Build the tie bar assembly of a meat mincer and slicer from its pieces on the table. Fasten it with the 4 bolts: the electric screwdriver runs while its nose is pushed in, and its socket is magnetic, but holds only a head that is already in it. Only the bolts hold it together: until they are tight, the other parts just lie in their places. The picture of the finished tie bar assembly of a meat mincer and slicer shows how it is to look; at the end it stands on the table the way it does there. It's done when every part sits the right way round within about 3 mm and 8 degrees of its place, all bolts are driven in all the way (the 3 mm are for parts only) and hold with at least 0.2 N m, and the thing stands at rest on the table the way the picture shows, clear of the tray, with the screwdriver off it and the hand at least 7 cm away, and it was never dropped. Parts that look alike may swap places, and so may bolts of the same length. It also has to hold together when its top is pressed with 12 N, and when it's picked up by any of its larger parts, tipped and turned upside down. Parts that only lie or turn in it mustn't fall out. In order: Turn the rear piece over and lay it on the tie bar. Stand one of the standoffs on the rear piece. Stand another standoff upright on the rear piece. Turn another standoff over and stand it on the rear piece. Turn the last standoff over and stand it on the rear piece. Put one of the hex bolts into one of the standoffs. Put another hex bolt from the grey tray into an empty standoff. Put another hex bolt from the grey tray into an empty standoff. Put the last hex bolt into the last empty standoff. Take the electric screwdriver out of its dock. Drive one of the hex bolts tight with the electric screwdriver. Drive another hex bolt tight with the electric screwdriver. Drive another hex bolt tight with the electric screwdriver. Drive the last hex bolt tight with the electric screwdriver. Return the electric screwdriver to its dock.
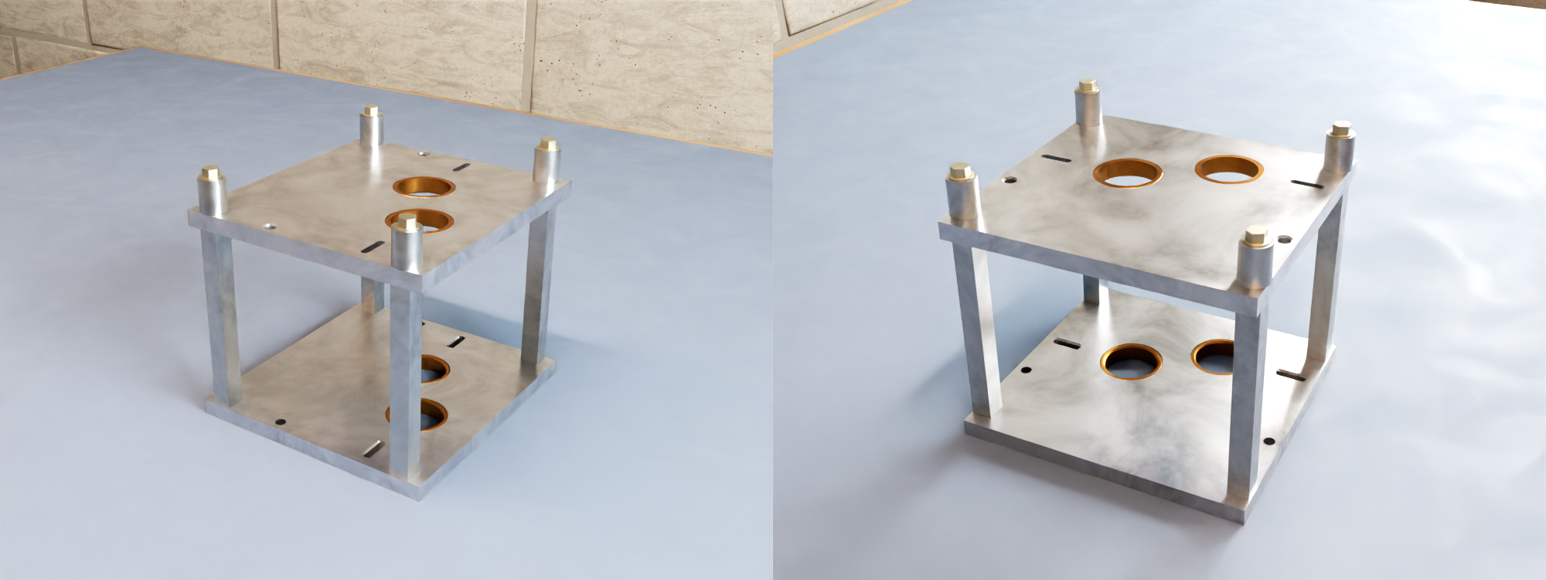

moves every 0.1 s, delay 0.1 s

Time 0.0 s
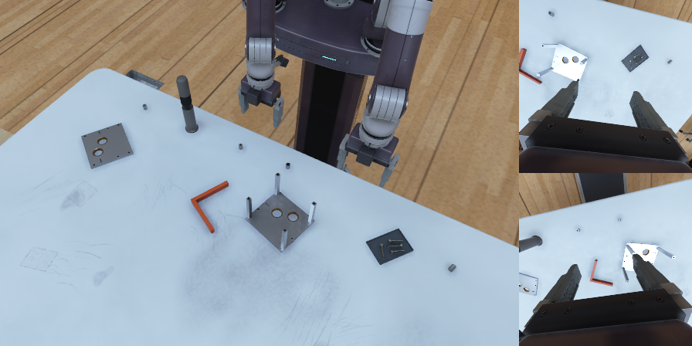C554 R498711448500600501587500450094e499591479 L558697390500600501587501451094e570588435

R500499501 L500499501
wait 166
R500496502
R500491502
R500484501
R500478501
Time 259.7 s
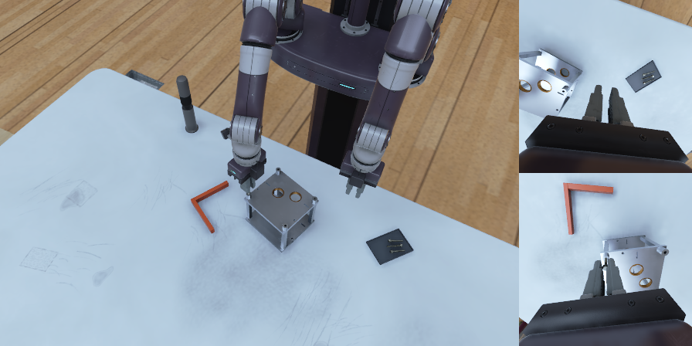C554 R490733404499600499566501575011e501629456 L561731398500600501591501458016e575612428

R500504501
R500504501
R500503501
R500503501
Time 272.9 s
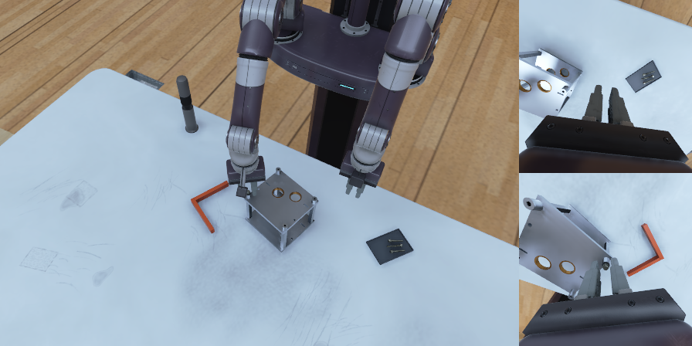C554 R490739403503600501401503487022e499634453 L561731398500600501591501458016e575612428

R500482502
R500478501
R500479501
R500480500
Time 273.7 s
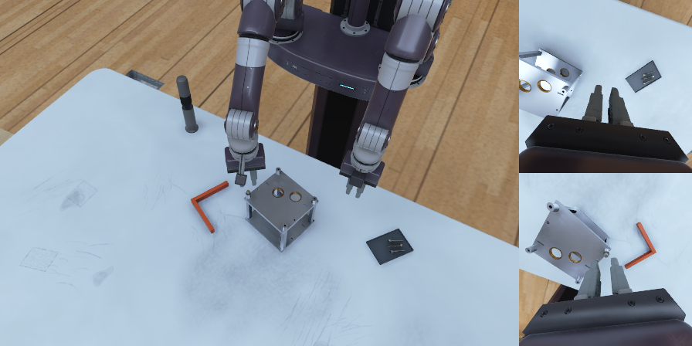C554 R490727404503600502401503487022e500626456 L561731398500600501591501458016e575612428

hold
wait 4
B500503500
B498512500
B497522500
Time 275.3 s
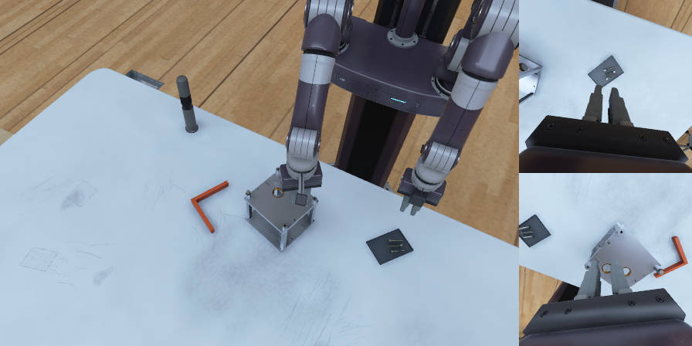C554 R527727389503600502401503487022e537626441 L598731384500600501591500458016e612611413

B491565501
B491561501
B492557501
B494550500
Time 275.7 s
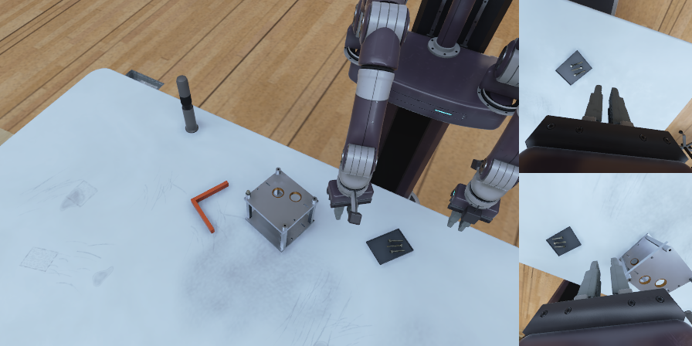C554 R557727377503600502401503487022e569626429 L628731372500600501591501458016e644612400

B495542500
B496532500
B497522500
B498511500
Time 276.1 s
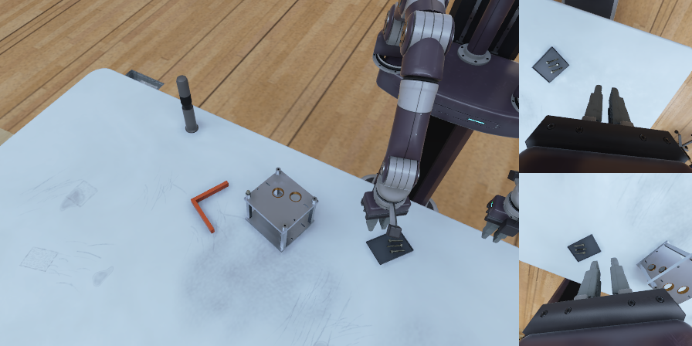C554 R572727371503600502401503487022e581626424 L643731366499600501591501458016e656612396

hold
hold
hold
hold
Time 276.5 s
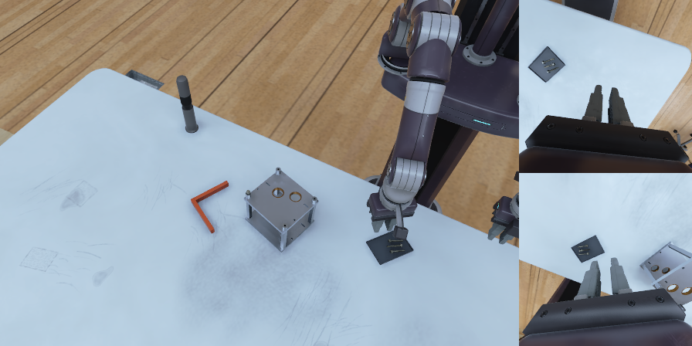C554 R573727370503600502401503487022e584626423 L645731366500600501591500458016e659612395

hold
hold
hold
hold
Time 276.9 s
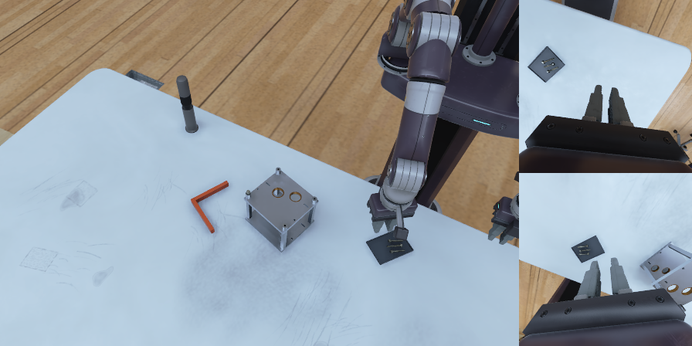C554 R574727370503600502401503487022e584626423 L645731365500600501591501458016e659612395

hold
hold
hold
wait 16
R500499501500499500500
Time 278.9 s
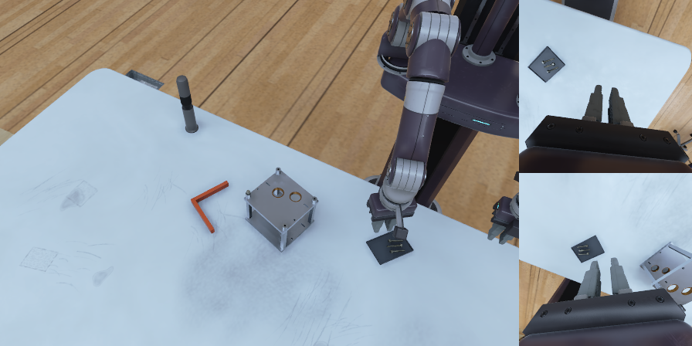C554 R574727370503600502401503487022e584626423 L645731365500600501591501458016e659612395

R499498502500495500500 L499497502500497500500
R497497503500490500500 L497495502500493500500
R494496505499482500500 L493494504500486499500
R490496507499473500500 L489497507500479499500
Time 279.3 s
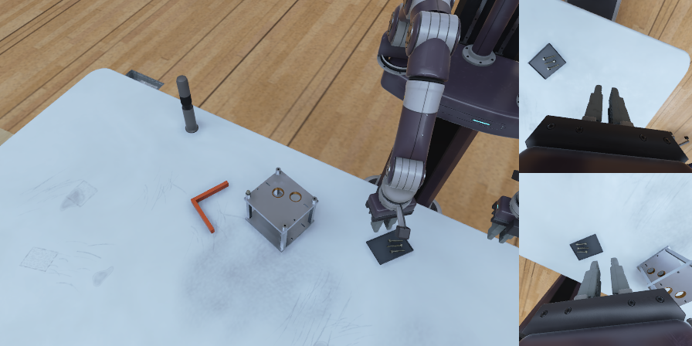C554 R573726371503600502403503476022e583626423 L644730366500600501594500465016e659611395

R485497510499463500500 L483504509500471499500
R480498513499456500500 L477512512501465498504
R474499516499453500500 L471519514500464498500
R469500518499452500500 L467524516499466498500
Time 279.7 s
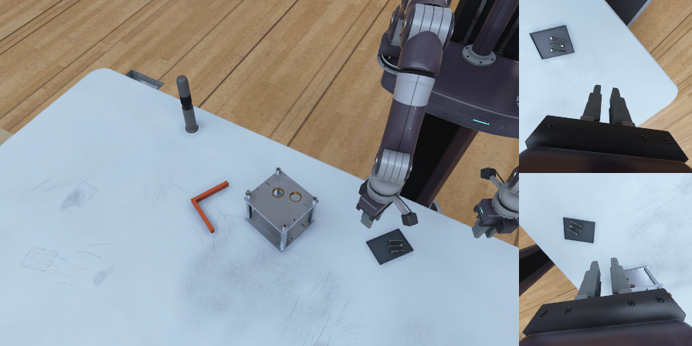C554 R566725375503600501432503427022e580624426 L636733370503600502599497510020e653613396

R466500520499452501500 L464526517499468498500
R465500521499451501500 L463527518499469498500
R467501521500451501500 L464529518498468499500
R470501517500452501500 L465531517497468499500
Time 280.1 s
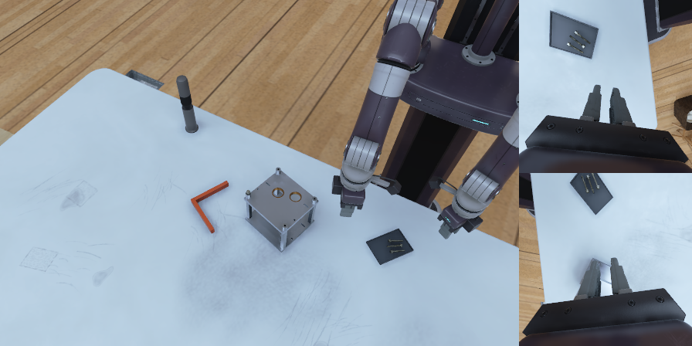C554 R551726383502600500497501400022e573622430 L620745376506600502583493555020e640623396

R476500514500452501500 L467531516497467499500
R481500511500453501500 L470530514497464499500
R487500509500458501500 L475527512496463499500
R492500507500465501500 L481525510496463499500
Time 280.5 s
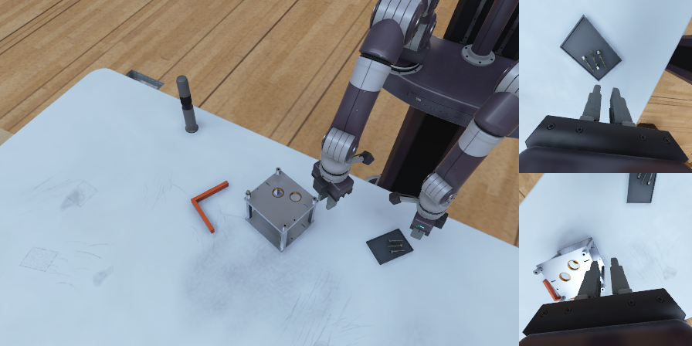C554 R541726388501600500562499422022e567622433 L607758383509600502545494589020e627636399

R496500505500475500500 L487521507496467499500
R499499502500484500500 L491517504497473500500
R500499501500492501500 L495513503497481500500
L499509502498489500500
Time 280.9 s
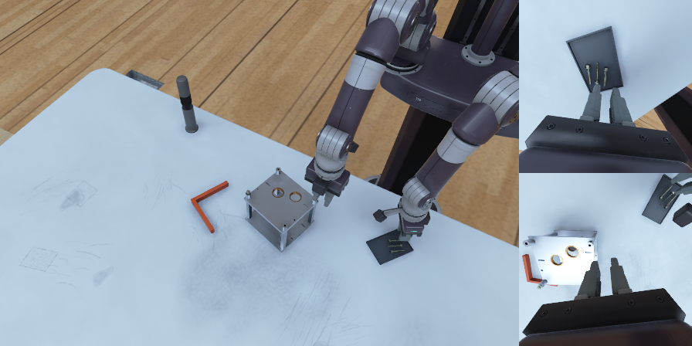C554 R539727390501600500585499447022e565622434 L601767385511599501502498600020e621647401

L501504501
R502499501500500500500 L501501501500499501500
hold
R501499500
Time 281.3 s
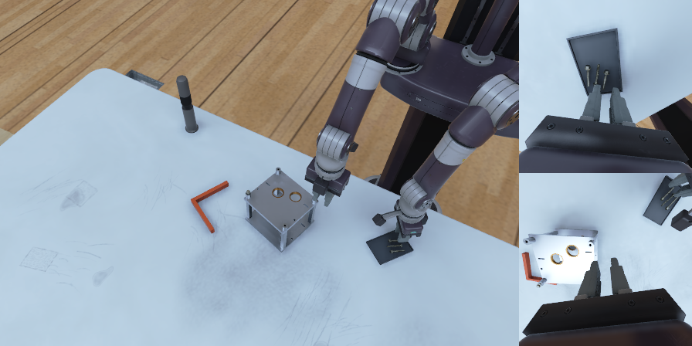C554 R539727390501600500585499448022e566622434 L601769386511599501495500600020e621649402

hold
hold
hold
hold
L501499500
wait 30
L501499500500500500503
L500500500
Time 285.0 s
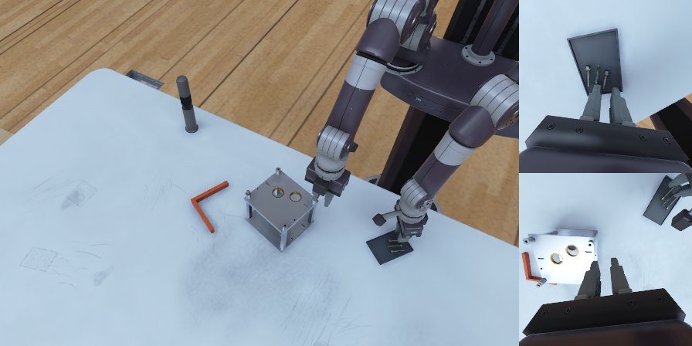C554 R539727390501600500585499447022e566622434 L601769385511599501495499600020e621649402

L500502500500500500494
L501504500
L501505501500499500492
L501505501
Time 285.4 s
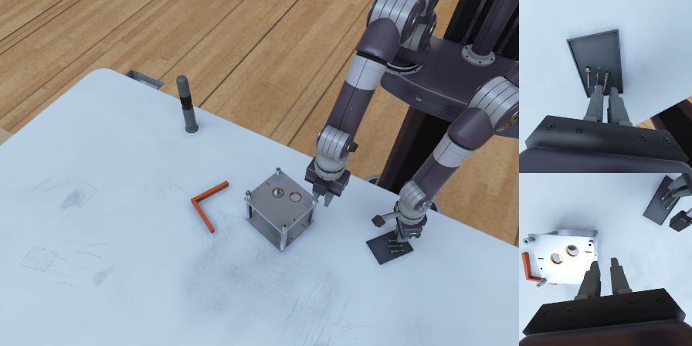C554 R539727390501600500585499447022e566622434 L601770385511599501495499600011e620650401

L500505500
L500504499
L501504500
L501504501
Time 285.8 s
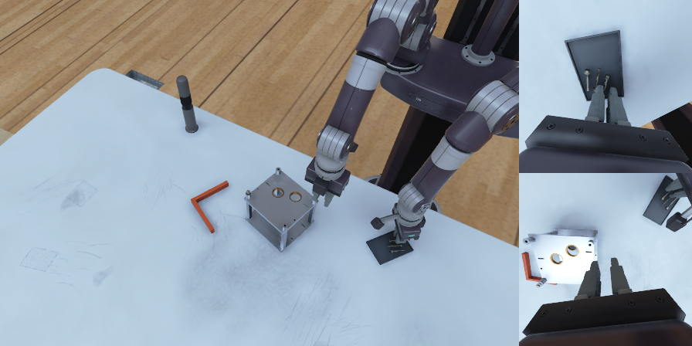C554 R539727390501600500585499447022e566622434 L601773385511599501494499600011e620653401

L501503501
L501503500
L501504500
L501504500
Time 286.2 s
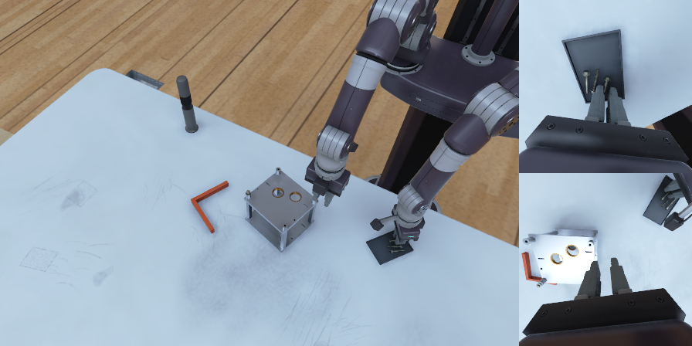C554 R539727390501600500585499447022e566622434 L601775385511599501494499600011e620655401

L501503501
L501502501
L501502500
hold
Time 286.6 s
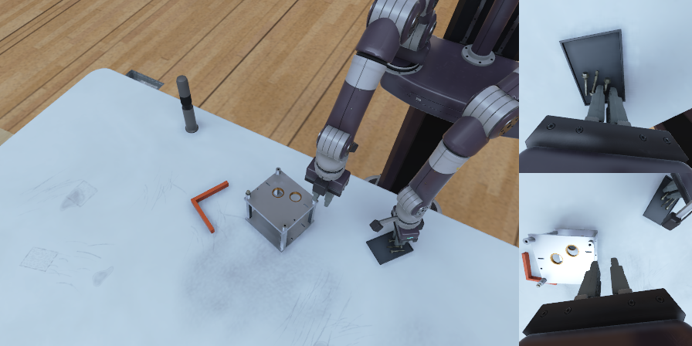C554 R539727390501600500585499447022e566622434 L601776385511599501494499600011e620656401

L501499500
hold
hold
L501499501
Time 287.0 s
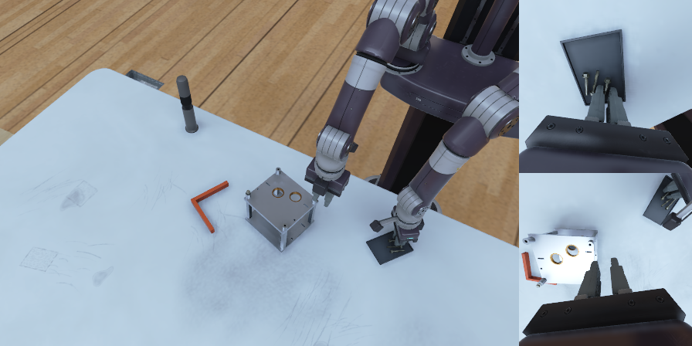C554 R539727390501600500585499447022e566622434 L601776385511599501494499600011e620656401

hold
hold
L501499500500500500489
hold
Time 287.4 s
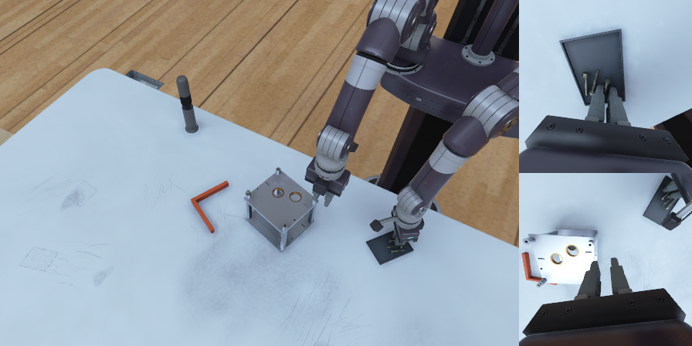C554 R539727390501600500585499447022e566622434 L601776385511599501494499600010e620656401

hold
hold
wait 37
R505497500498500498500 L501497501
R511495499496499496500 L500493501
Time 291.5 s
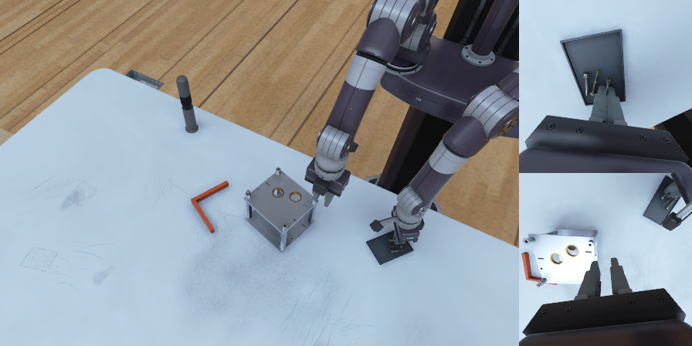C554 R539727390501600500585499447022e566622434 L601776385511599501494499600004e620655401

R521494499493498494500 L500486500502501501500
R530493499491498491500 L501479500505503502500
R538491498489498488500 L501471500509506505500
R545491498488497487500 L501464499512508509500
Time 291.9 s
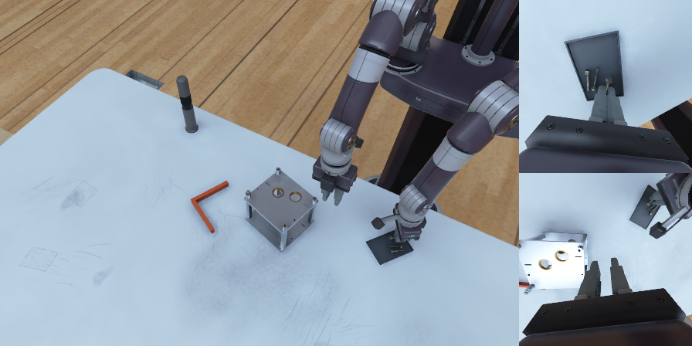C554 R549724389512599489585484450022e568618438 L600769385509599506498495600004e622648399

R549492497487497487500 L501459497514511514500
R551494497488498487503 L501457495515513519500
R551497495487498487500 L499457492511513524500
R549500494487497486497 L498457491506513528500
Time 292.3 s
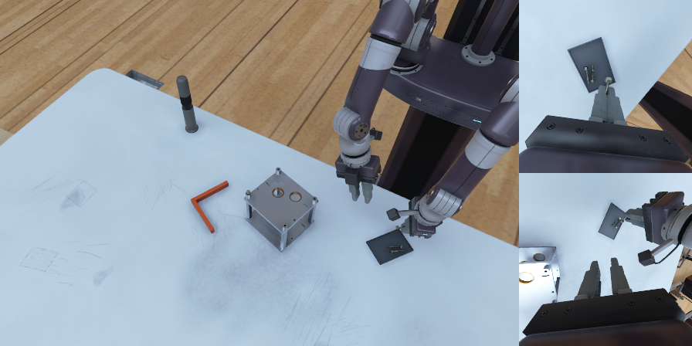C554 R569722388530591473582461458025e574616443 L600752383488596524518478596004e635635394

R543502493487497487500 L496461490499513531500
R534502493489498488500 L494468491493512531500
R524503495492498491500 L492478493489510527500
R515503496494499494500 L491487495488508523500
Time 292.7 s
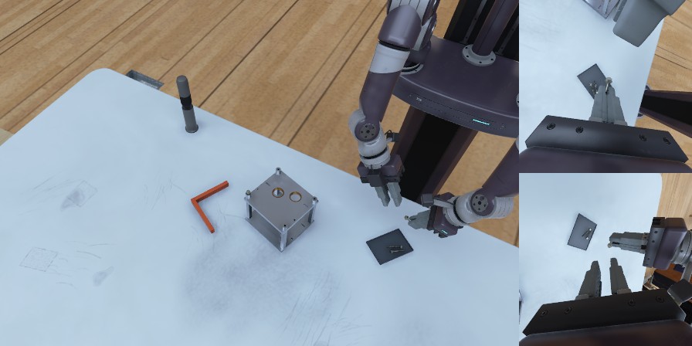C554 R585723384546579460574441469020e577621444 L598736379453585525541497591004e649629396

R508502497496500497500 L492495497491506516500
L494499499494504509500
L497501501497502504500
hold
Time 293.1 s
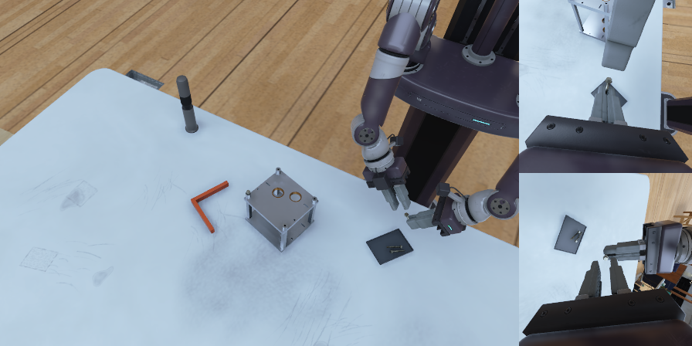C554 R588724383549576457572437472020e577623444 L595735378438576519547516587004e652632397

hold
hold
hold
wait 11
R501501501500499499500
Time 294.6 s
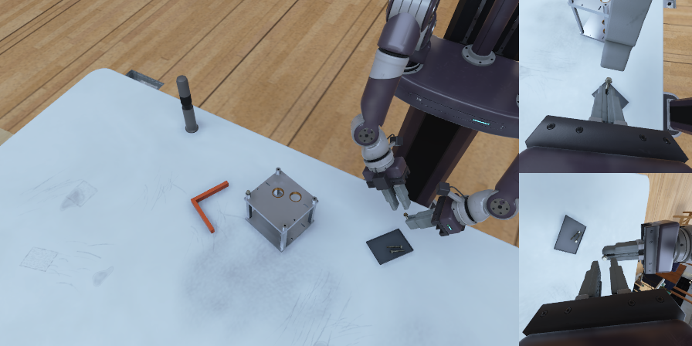C554 R588724383549576457572437472020e577623444 L595735378438576519547517587004e652633397

R503502500
R504504499
R505506498501499500500
R506507497501499499500
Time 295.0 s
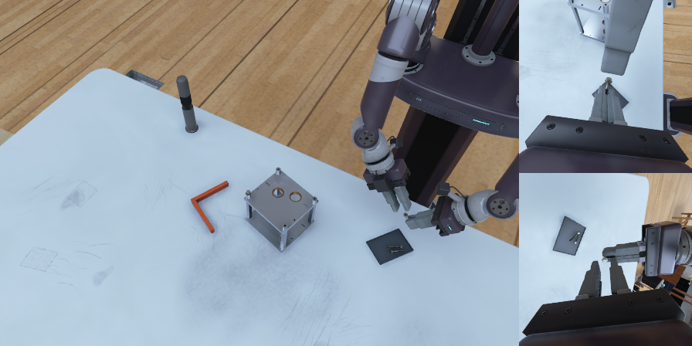C554 R589725383550575458572436472020e577624443 L595735378438576519547517587004e652633397

R506508496
R506508497500500499500
R505507498
R504505498
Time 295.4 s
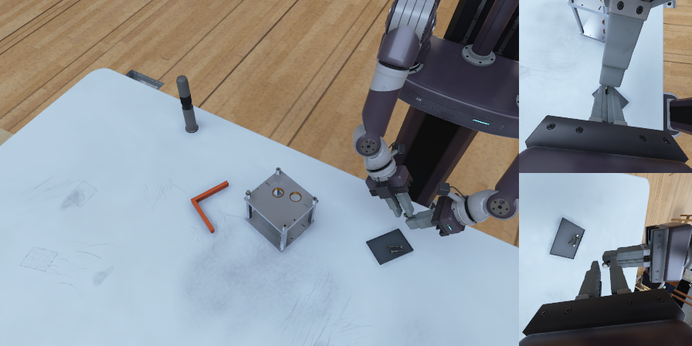C554 R592730381552575459571435472020e577628440 L595735378438576519547517587004e652633397

R503502498
hold
hold
R500499501500500500480
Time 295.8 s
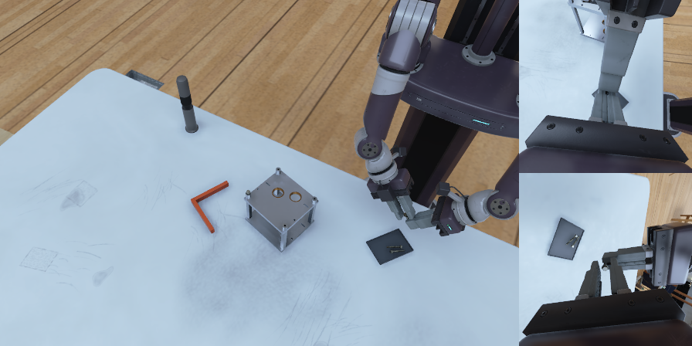C554 R593730380552575459571435472020e577629439 L595735378438576519547517587004e652633397

hold
hold
L500499501499500500500
hold
hold
